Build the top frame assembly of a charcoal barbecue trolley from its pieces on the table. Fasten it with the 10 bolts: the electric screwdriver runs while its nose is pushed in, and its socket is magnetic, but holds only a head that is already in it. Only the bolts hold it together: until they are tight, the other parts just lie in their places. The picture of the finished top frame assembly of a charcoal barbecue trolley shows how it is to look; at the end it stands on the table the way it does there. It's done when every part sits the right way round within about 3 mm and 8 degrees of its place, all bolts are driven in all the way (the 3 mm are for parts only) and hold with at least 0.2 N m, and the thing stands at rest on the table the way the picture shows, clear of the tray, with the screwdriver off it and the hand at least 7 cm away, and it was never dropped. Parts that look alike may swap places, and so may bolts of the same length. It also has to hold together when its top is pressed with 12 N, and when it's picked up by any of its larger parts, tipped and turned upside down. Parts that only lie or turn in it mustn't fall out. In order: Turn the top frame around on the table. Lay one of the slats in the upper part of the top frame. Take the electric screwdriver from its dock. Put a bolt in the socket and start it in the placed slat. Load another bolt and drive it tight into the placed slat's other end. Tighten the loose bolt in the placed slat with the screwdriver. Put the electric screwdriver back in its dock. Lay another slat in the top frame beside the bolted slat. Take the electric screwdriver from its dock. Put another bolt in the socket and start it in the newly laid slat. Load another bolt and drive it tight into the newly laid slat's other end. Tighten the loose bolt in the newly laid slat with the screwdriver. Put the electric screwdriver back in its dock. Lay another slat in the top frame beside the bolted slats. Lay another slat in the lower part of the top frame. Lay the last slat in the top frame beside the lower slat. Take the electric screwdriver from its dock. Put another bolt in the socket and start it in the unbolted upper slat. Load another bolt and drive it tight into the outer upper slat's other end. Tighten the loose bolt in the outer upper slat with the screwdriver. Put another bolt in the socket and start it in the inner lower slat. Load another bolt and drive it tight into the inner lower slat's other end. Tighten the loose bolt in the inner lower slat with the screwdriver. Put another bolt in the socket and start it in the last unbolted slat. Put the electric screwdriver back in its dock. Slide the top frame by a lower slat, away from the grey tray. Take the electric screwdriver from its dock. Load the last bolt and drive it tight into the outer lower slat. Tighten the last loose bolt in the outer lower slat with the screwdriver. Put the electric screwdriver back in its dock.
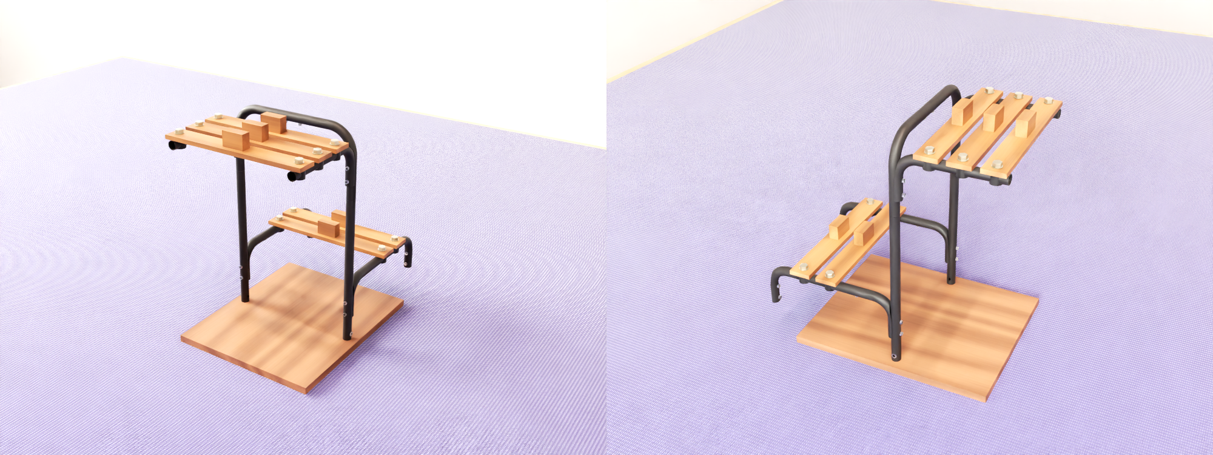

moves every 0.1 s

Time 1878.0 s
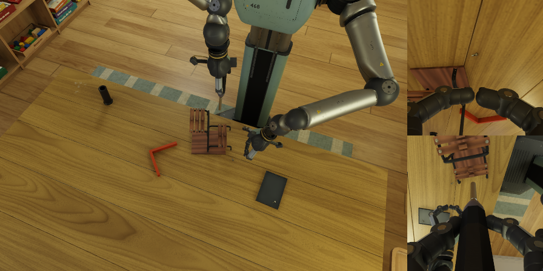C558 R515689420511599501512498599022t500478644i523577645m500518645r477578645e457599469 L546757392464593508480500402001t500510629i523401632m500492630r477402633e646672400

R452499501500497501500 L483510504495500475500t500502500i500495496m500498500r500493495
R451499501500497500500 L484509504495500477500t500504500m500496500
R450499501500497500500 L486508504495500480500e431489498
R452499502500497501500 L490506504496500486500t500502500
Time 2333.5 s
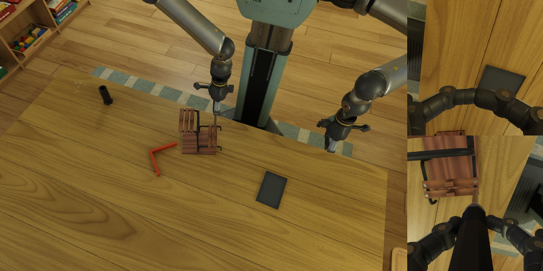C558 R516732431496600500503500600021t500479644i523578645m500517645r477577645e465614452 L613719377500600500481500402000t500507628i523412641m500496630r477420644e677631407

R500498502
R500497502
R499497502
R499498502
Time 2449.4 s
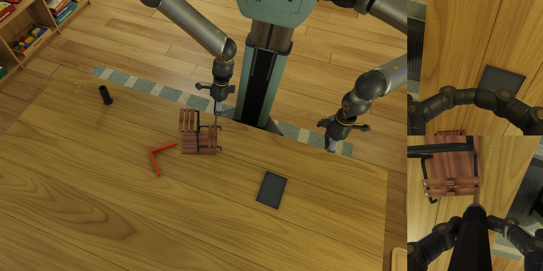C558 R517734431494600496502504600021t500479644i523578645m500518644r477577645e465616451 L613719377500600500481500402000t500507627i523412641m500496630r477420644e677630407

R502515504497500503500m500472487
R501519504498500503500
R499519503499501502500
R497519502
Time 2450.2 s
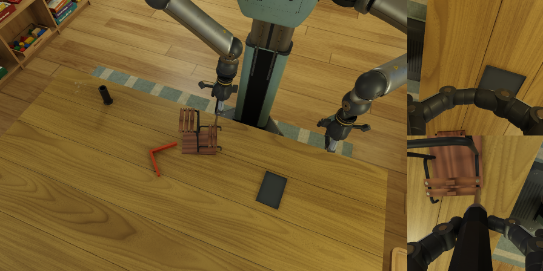C558 R518735432490599493502507600021t500480643i523578645m500519644r477577645e469617448 L614719378500600500481500402000t500507628i523412641m500496630r477420644e676630406

R496520502
hold
hold
R495519502
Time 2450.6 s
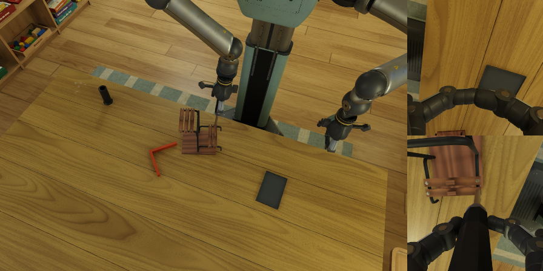C558 R518735432490599493502507600021t500480643i523578645m500519644r477577645e469617448 L614719378500600500481500402000t500507627i523412641m500496630r477420644e676630406

hold
hold
hold
hold
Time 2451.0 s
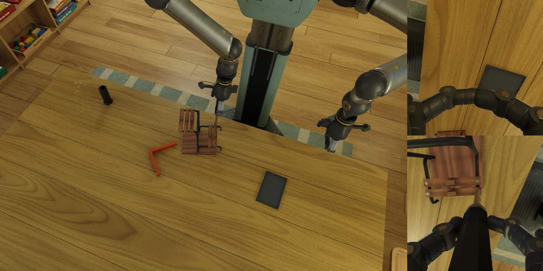C558 R518735432490599493502507600021t500480643i523578645m500519644r477577645e469617448 L614719378500600500481500402000t500507627i523412641m500496630r477420644e676630406

hold
hold
hold
hold
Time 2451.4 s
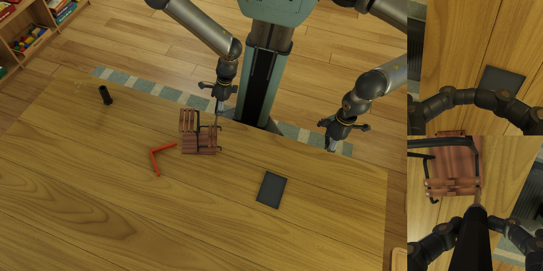C558 R518735432490599493502507600021t500480643i523578645m500519644r477577645e469618448 L614719378500600500481500402000t500507628i523412641m500496630r477420644e676630406

hold
hold
hold
hold
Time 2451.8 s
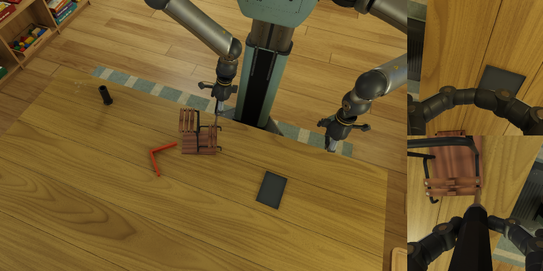C558 R518735432490599493501507600021t500480643i523578645m500519644r477577645e469618448 L614719378500600500481500402000t500507628i523412641m500496630r477420644e676630406

hold
hold
hold
hold
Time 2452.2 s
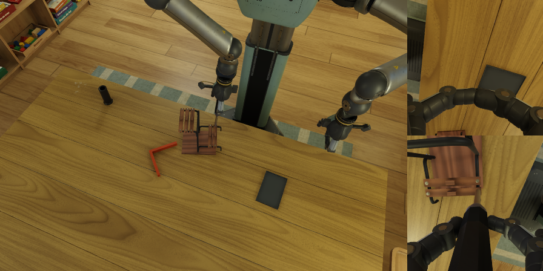C558 R518735432490599493502507600021t500480643i523578645m500519644r477577645e469618448 L614719378500600500481500402000t500507628i523412641m500496630r477420644e676630406

hold
hold
hold
hold
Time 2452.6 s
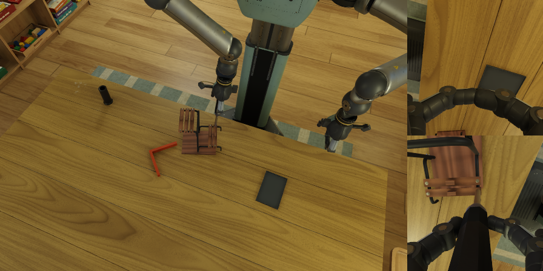C558 R518735432490599493502507600021t500480643i523578645m500519644r477577645e469618448 L614719378500600500481500402000t500507627i523412641m500496630r477420644e676630406

hold
hold
hold
hold
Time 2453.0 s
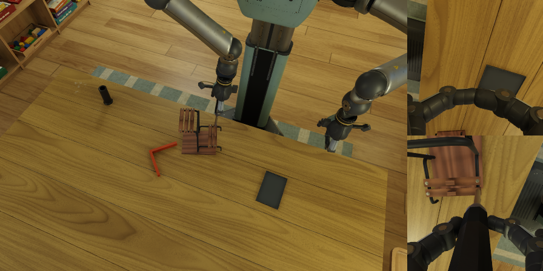C558 R518735432490599493502507600021t500480643i523578645m500519644r477577645e469618448 L614719378500600500481500402000t500507627i523412641m500496630r477420644e676630406

hold
hold
hold
hold
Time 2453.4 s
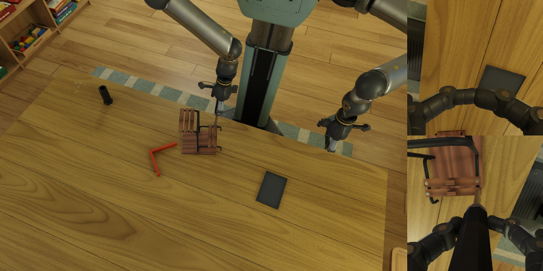C558 R518735432490599493502507600021t500480643i523578645m500519644r477577645e469618448 L614719378500600500481500402000t500507627i523412641m500496630r477420644e676630406

hold
hold
hold
hold
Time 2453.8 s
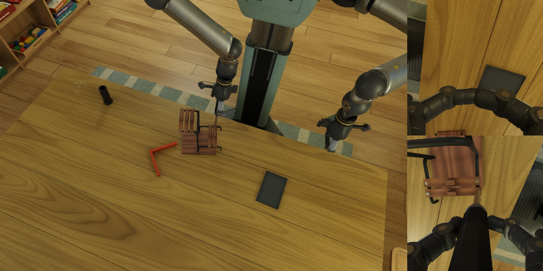C558 R518735432490599493502507600021t500480643i523578645m500519644r477577645e469618448 L614719378500600500481500402000t500507627i523412641m500496630r477420644e676630406

hold
hold
hold
hold
